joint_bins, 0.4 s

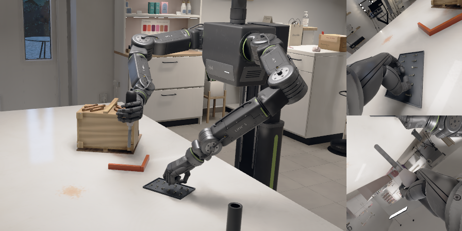R joints 85 3 -114 76 -25 -24 27, 627 178 237, 96 25 -10, -27 94 -23, 0, tips 14 42 101, 19 46 103, 4 32 101, -11 40 103, -23 39 90. L joints 66 66 -108 94 95 -13 -4, 471 291 19, -9 -20 -97, -91 42 0, 4, tips 15 -28 91, 15 -51 92, 5 -36 62, -8 -34 55, -18 -33 50. Torso joints 748. Base. Camera 1152 1484 622, -47 -84 -26, -88 48 4

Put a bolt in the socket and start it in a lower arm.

128 128 128 128 128 128 128 0 129 128 127 128 128 128 128 128 128 128 128 128 128 128 128 124 125 131 127 135 127 117 11 128 128 128 128 128 128 128 128 128 128 128 128 128 128 128 128 128 128 128
